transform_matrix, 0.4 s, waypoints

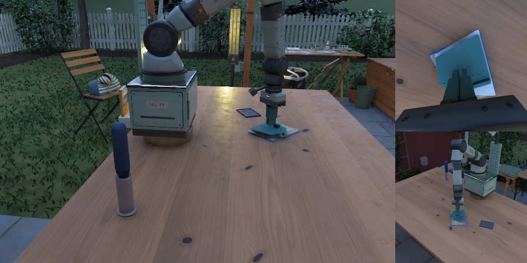R 399 80 818, 2 2 -100, -58 81 1, 6. Camera 261 -1102 1241, -12 92 -38, 99 13 0
matrix: -0.811 -0.585 0.022 0.399 -0.584 0.811 0.023 0.080 -0.031 0.006 -0.999 0.818; gripper: 0.006

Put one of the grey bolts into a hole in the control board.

matrix: -0.812 -0.583 0.021 0.400 -0.582 0.813 0.022 0.080 -0.030 0.005 -1.000 0.814; gripper: 0.000
